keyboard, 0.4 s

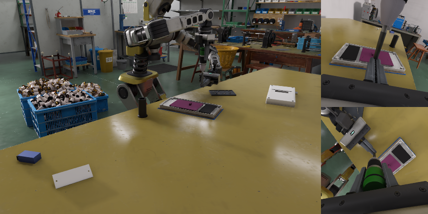R 225 244 1361, 0 100 -1, 47 -1 -88, 37. L 231 397 1369, -53 18 -83, -84 0 54, 2. Base. Camera 490, 0 36 93, 100 0 0

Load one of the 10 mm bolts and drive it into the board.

R> r2 x10 L> x1
